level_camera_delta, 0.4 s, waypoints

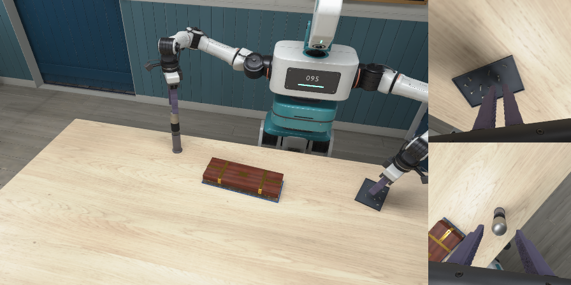R -167 698 1123, 0 100 0, -28 0 96, 65. L 622 890 829, -16 97 20, -77 0 -63, 13. Base. Camera 938, 0 62 78, 100 0 0

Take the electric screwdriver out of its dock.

R500541499 L500500500500500500499 B500500500
